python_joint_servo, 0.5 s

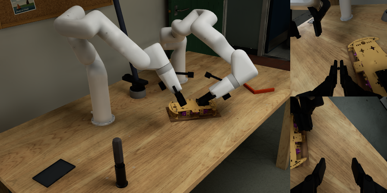R joints 56 -21 -40 153 -45 18 9, 467 -179 181, 47 13 -87, 65 -72 25, 63. L joints 49 51 -43 83 77 106 25, 497 -38 134, -58 -63 -52, -62 75 -22, 6. Camera 1227 -1187 815, -63 64 -44, 73 68 -6
right.servo_j([0.978, -0.374, -0.697, 2.672, -0.785, 0.322, 0.154])
right.gripper.move(0.063)
left.servo_j([0.852, 0.886, -0.749, 1.449, 1.335, 1.847, 0.443])
left.gripper.move(0.006)

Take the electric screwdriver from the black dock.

right.servo_j([0.974, -0.615, -0.916, 2.565, -0.654, 0.697, -0.273])
right.gripper.move(0.062)
left.servo_j([1.213, 0.724, -0.948, 1.696, 1.081, 1.592, 0.479])
left.gripper.move(0.000)
